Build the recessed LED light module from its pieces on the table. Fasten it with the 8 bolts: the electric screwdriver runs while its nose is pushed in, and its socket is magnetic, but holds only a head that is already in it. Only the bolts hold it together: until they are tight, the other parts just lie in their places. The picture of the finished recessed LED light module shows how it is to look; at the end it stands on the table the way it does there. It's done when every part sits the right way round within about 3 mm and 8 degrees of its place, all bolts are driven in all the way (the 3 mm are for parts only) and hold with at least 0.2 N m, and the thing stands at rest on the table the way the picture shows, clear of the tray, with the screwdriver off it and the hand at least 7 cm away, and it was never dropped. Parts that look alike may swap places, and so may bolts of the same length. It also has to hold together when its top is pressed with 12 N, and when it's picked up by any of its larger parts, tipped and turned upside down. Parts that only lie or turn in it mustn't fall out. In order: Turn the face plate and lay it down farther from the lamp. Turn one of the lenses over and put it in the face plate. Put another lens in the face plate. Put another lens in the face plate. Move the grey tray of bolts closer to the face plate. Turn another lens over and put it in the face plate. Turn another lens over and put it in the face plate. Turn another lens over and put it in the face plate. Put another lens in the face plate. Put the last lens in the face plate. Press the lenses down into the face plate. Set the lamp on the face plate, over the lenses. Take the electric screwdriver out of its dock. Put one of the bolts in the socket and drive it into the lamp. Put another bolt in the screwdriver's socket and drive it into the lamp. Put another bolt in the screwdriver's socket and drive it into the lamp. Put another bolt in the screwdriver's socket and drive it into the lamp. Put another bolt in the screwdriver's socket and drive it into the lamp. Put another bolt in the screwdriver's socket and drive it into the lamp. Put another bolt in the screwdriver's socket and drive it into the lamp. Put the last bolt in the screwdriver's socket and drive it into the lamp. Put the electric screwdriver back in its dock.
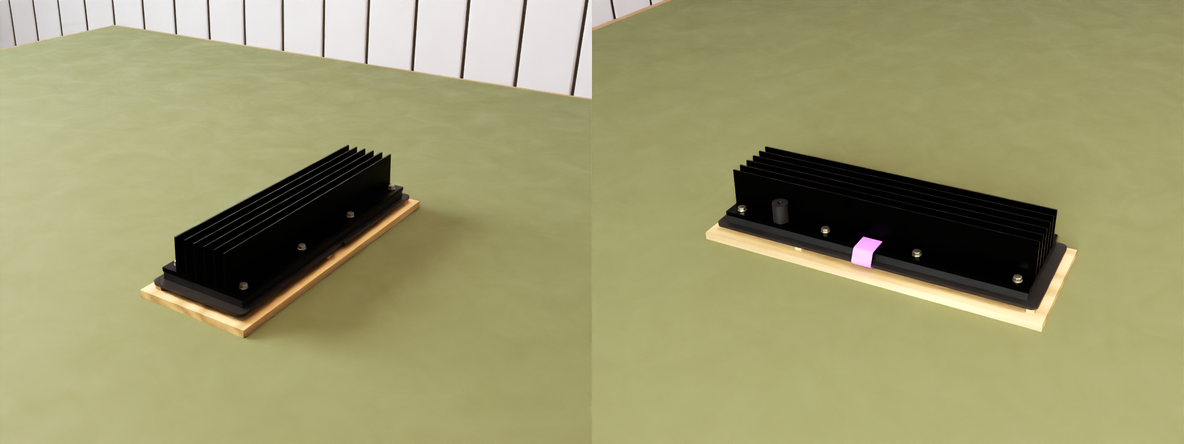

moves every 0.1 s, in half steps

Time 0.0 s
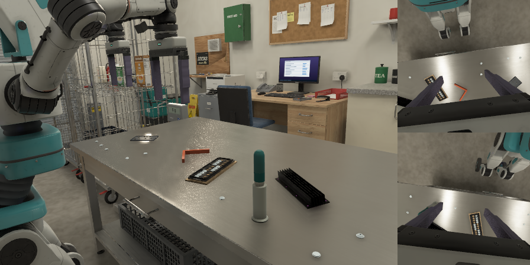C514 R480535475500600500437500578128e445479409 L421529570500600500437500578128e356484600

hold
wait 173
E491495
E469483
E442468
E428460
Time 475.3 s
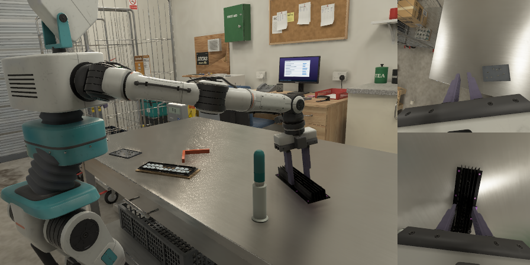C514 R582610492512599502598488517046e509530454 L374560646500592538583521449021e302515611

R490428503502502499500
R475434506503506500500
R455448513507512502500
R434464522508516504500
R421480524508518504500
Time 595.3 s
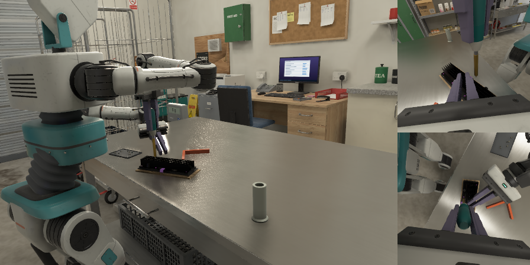C514 R452573553500600500548500588030e505519502 L460601559538549421410500457012e360557604

R502498493500492500500e504494492 L522504476496508498500
R499498498500498500500 L512504489497504500500
R500498500 L505500496
hold
hold
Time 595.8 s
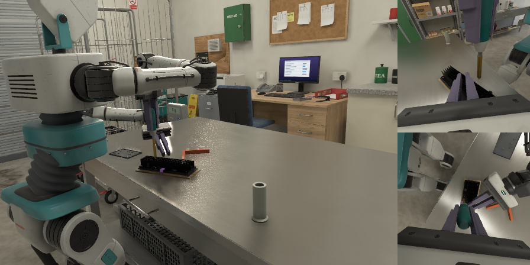C514 R452573552500600500544500590030e505519501 L463601555535547419408500461012e366558602

hold
hold
hold
hold
hold
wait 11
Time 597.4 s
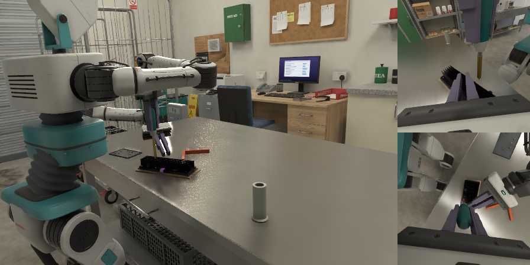C514 R452573552500600500544500590030e505519501 L463601555535547419408500461012e366558602

hold
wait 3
R498502501 L499502498
R497510502 L500508500
R495522504 L500514500
R495530504 L497518500
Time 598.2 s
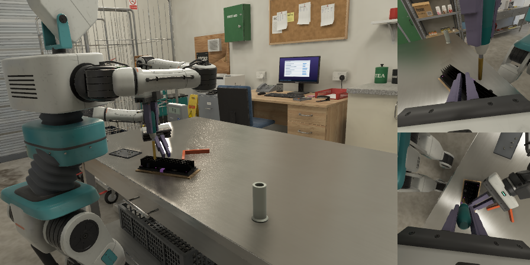C514 R451577553500600500544500590030e505520502 L463603555535547419408500461012e366559601

R497534502 L497518500
R498528501 L500514500
R500518503 L500510500
R501510502
R501506502
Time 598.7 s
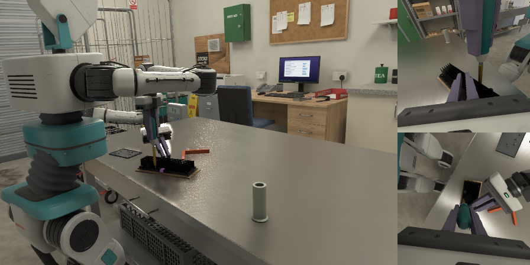C514 R451583553500600500544500590030e505524502 L463605555535546418408500461012e366560600

hold
R501500502
R500500503
hold
R496500501
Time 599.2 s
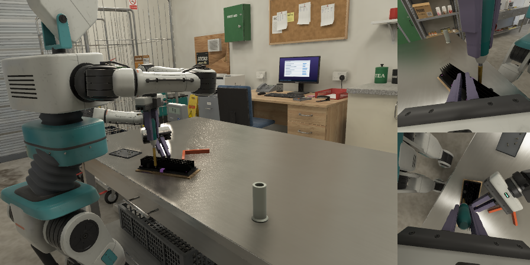C514 R451583554500600499544501590030e504524502 L463605555535546418408500461012e366560600

R496500498
R502500496
hold
R504498502
R502498506
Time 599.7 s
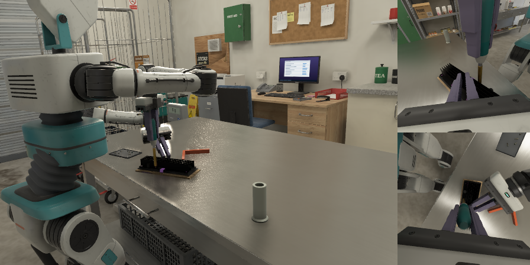C514 R451584553500600500544500590030e505524501 L463605555535546418408500461012e366560600

R498498504
R496500501
R498500497
R502500496
R504500499501500502500
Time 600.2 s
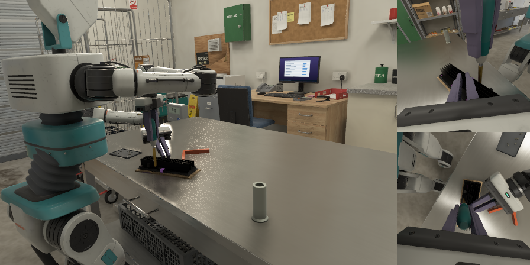C514 R451584553500600500544500590030e505524501 L463605555535546418408500461012e366560600

R502500503
hold
R498500501
R500502500
R500504500
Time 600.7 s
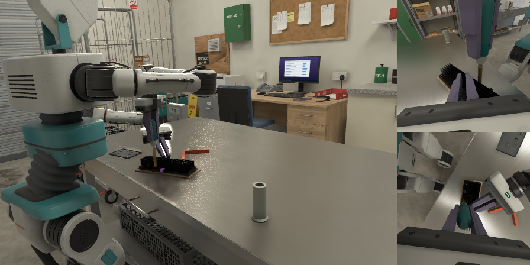C514 R451584553500600500544500590030e505525501 L463605555535546418408500461012e366560600

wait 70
R500500500
R500502500
hold
R498502501
hold
R500498500 L500500500500500500500
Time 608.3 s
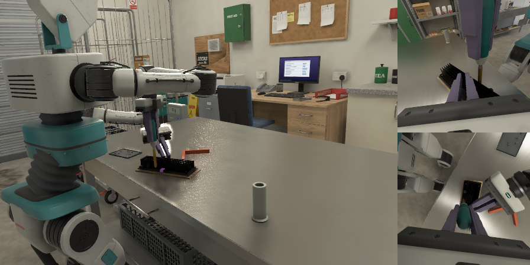C514 R451585553500600500544500590030e505525502 L463605555535546418408500461012e366560600

hold
hold
hold
hold
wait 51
R498496501
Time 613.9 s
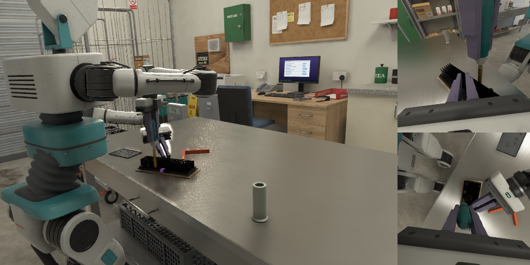C514 R451585553500600500544500590030e505525501 L463605555535546418408500461012e366560600

R498492501
hold
R500498500
R500502500
R500504500
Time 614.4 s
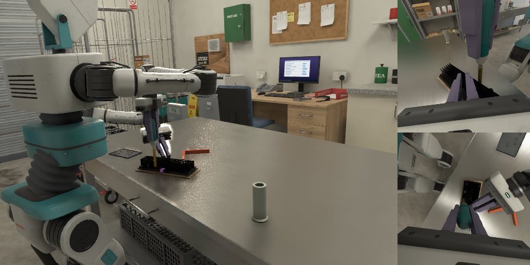C514 R451584553500600500544500590030e505524501 L463605555535546418408500461012e366560600

R498504501
R498502501
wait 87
R500502500
R500510500
R500518500
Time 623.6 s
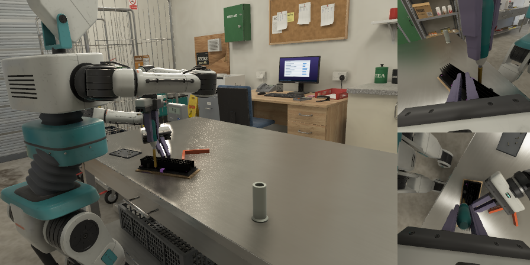C514 R451585553500600500544500590030e505525501 L463605555535546418408500461012e366560600

R500518500
hold
R500514500
hold
hold
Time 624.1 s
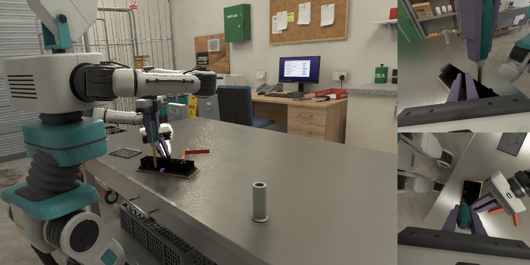C514 R451586553500600500544500590030e504525501 L463605555535546418408500461012e366560600

hold
hold
hold
hold
hold
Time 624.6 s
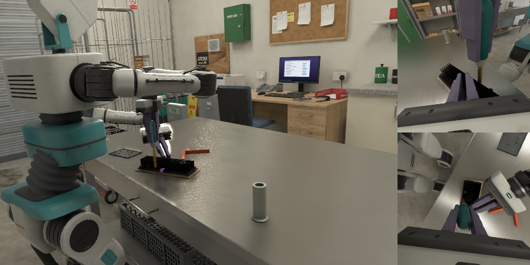C514 R451586554500600500544500590030e504525501 L463605555535546418408500461012e366560600

hold
hold
hold
hold
hold
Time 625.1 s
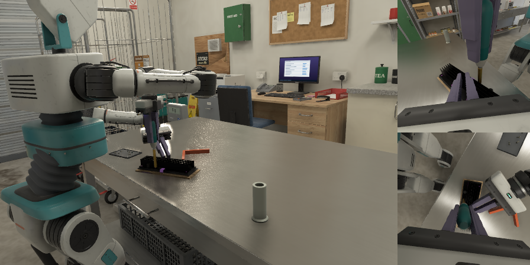C514 R451586554500600500544500590030e504526501 L463605555535546418408500461012e366560600

hold
hold
hold
hold
hold
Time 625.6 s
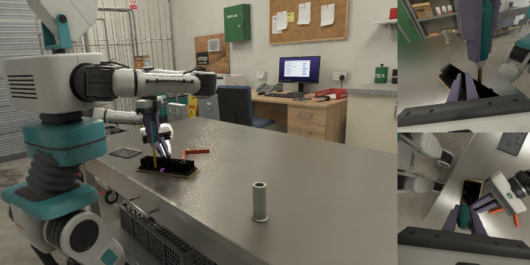C514 R451586554500600500544500590030e505526501 L463605555535546418408500461012e366560600

R500504500
R500496500
R500496500
hold
R498500501
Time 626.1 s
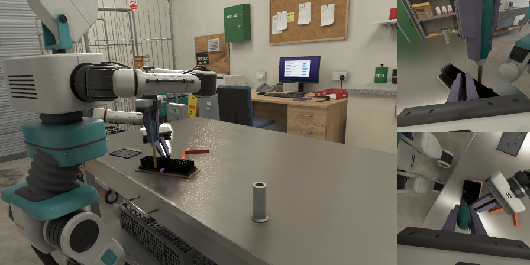C514 R451585553500600500544500590030e505525501 L463605555535546418408500461012e366560600

hold
hold
hold
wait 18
R500504500
R500514500
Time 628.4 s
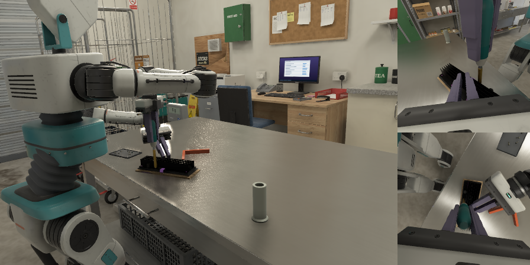C514 R451586553500600500544500590030e505525502 L463605555535546418408500461012e366560600

R500520500
hold
hold
hold
R500508500
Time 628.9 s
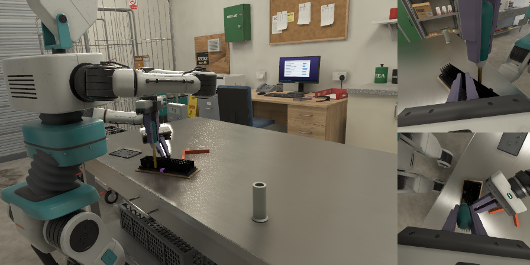C514 R451586554500600500544500590030e504526501 L463605555535546418408500461012e366560600

R498500501
R498492501
hold
hold
hold
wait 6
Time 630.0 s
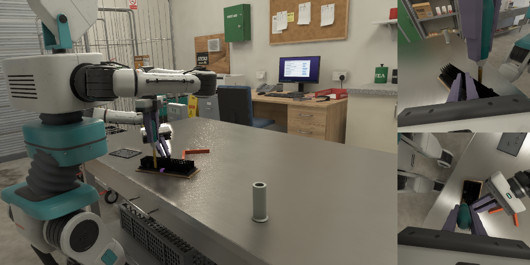C514 R451586554500600500544500590030e504525502 L463605555535546418408500461012e366560600

hold
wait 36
R498504501
R498514501
hold
R500500500
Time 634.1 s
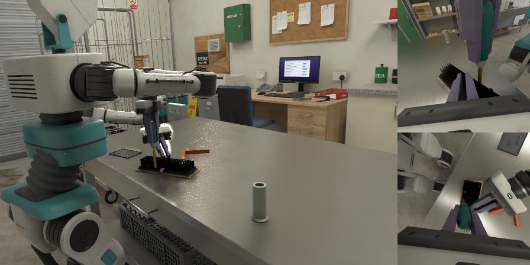C514 R451586554500600500544500590030e504526502 L463605555535546418408500461012e366560600

R500492500
hold
R500498500
hold
hold
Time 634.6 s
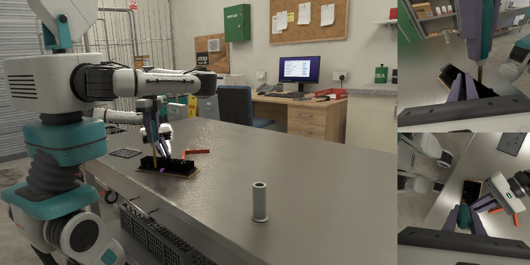C514 R451586553500600500544500590030e505525501 L463605555535546418408500461012e366560600

hold
hold
hold
hold
hold
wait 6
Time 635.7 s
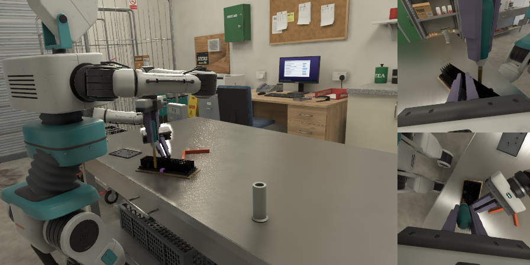C514 R451586553500600500544500590030e505525501 L463605555535546418408500461012e366560600

hold
hold
hold
hold
hold
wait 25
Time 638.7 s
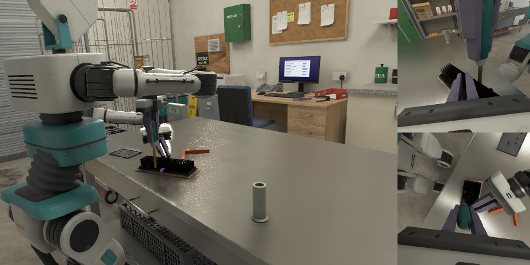C514 R451586553500600500544500590030e505525501 L463605555535546418408500461012e366560600

R500508500
R500516500
R500510500
R501494502
R501492502
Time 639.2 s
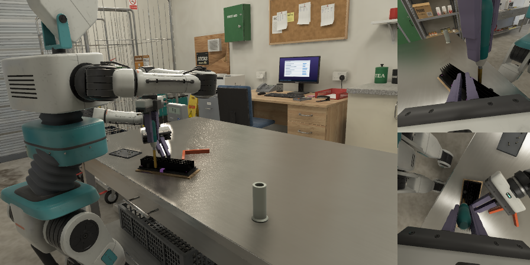C514 R451586554500600500544500590030e505525501 L463605555535546418408500461012e366560600

hold
R500498500
hold
hold
hold
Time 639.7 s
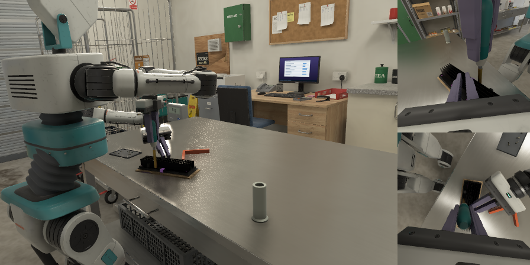C514 R451586554500600500544500590030e505526501 L463605555535546418408500461012e366560600

hold
hold
hold
hold
hold
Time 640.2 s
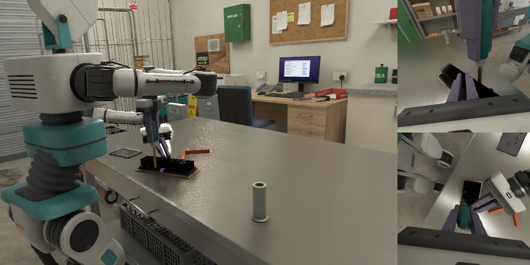C514 R451586554500600500544500590030e505526501 L463605555535546418408500461012e366560600

hold
hold
hold
hold
hold
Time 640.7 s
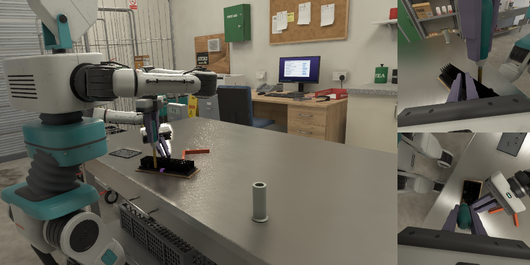C514 R451586554500600500544500590030e505526501 L463605555535546418408500461012e366560600

hold
hold
hold
hold
hold
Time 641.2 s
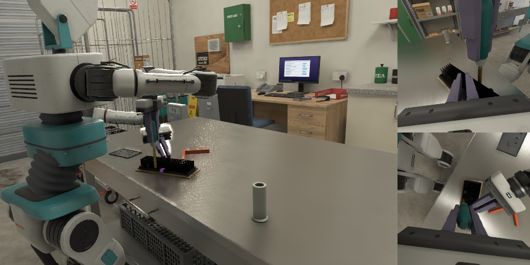C514 R451586554500600500544500590030e505526501 L463605555535546418408500461012e366560600

hold
hold
hold
hold
hold
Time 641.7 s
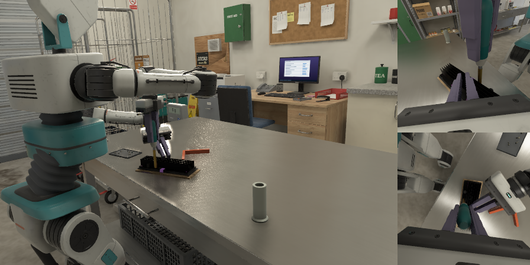C514 R451586554500600500544500590030e505526501 L463605555535546418408500461012e366560600

hold
hold
hold
hold
hold
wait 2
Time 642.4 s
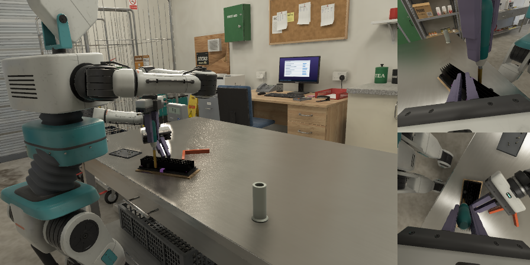C514 R451586554500600500544500590030e505526501 L463605555535546418408500461012e366560600

hold
hold
hold
hold
hold
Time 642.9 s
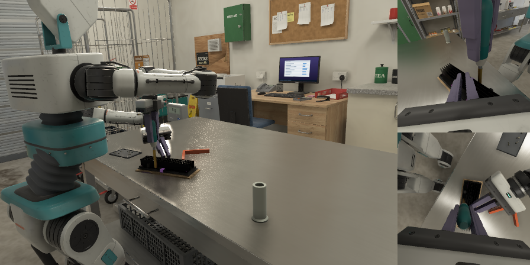C514 R451586554500600500544500590030e505526501 L463605555535546418408500461012e366560600

hold
hold
hold
hold
hold
hold
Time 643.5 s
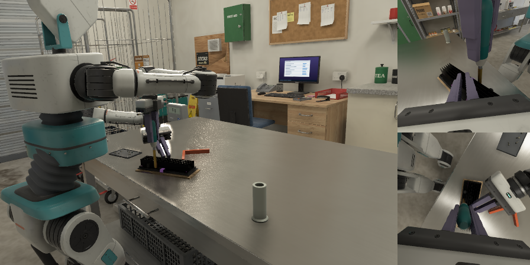C514 R451586554500600500544500590030e505526501 L463605555535546418408500461012e366560600

hold
hold
hold
hold
hold
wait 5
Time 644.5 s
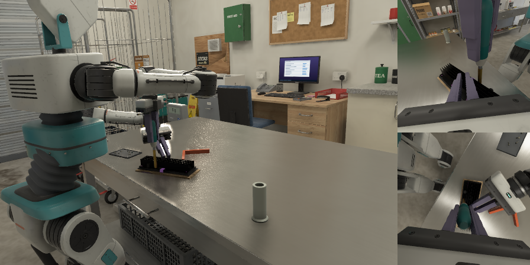C514 R451586554500600500544500590030e505526501 L463605555535546418408500461012e366560600

hold
hold
hold
hold
hold
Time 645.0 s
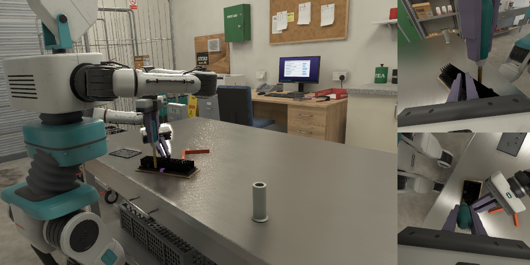C514 R451586554500600500544500590030e505526501 L463605555535546418408500461012e366560600

hold
hold
hold
hold
hold
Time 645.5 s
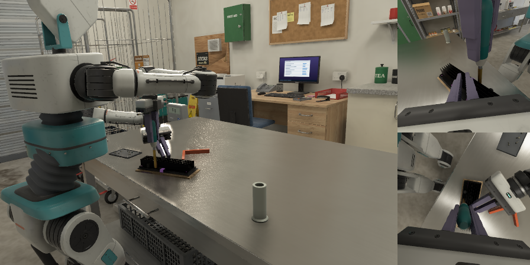C514 R451586554500600500544500590030e505526501 L463605555535546418408500461012e366560600

hold
hold
hold
hold
hold
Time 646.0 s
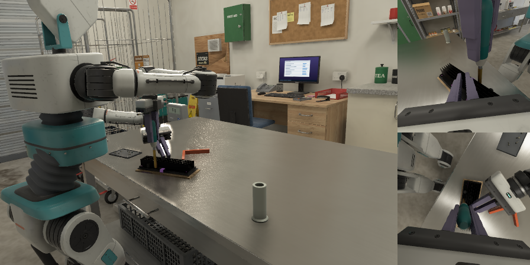C514 R451586554500600500544500590030e505526501 L463605555535546418408500461012e366560600

hold
hold
hold
hold
hold
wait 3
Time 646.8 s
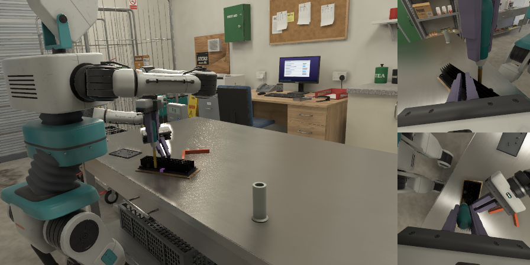C514 R451586554500600500544500590030e505526501 L463605555535546418408500461012e366560600

R500500500
R500510500
R501516502
R500506503
R500494503
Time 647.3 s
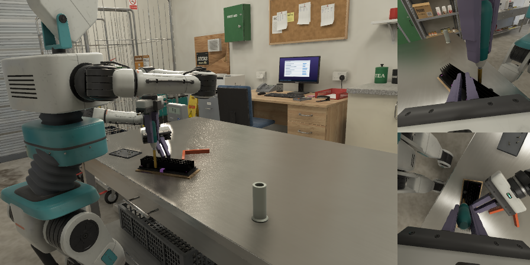C514 R451586554500600500544501590030e504526501 L463605555535546418408500461012e366560600

R498496501
hold
hold
hold
hold
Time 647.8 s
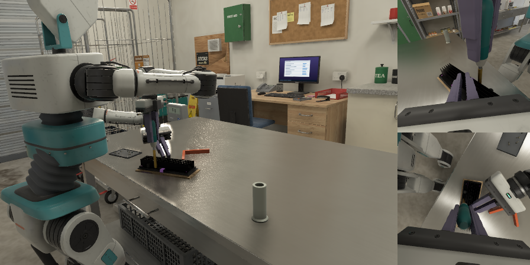C514 R451586554500600500544500590030e504526502 L463605555535546418408500461012e366560600

hold
hold
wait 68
R501500502503512500500
R500500500503536500500
R500500500500554500500
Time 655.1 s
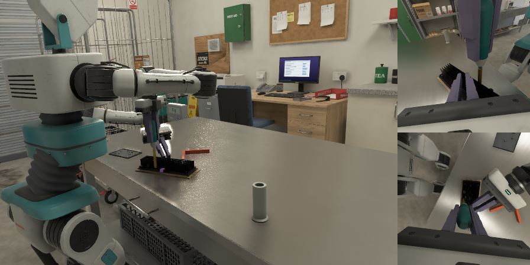C514 R451586554500600500555500583030e505526501 L463605555535546418408500461012e366560600

R500500500500560500500
R500500500502560499500
R499500498503560500500
R500500500501548502500
R500500500500524500500
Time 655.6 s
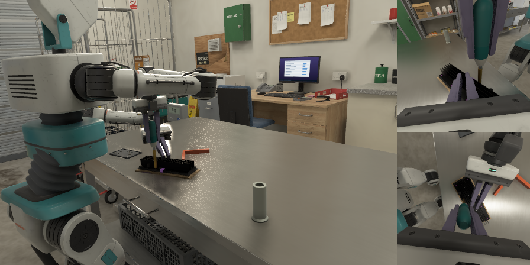C514 R451586553500600500591500543030e505527501 L463605555535546418408500461012e366560600

hold
hold
hold
hold
hold
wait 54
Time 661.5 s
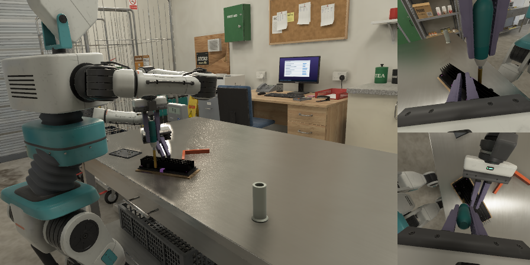C514 R451586553500600500592500540030e504527501 L463605555535546418408500461012e366560600

R501498502
R500494500
R500486500
R499466498
R497454500500504500500
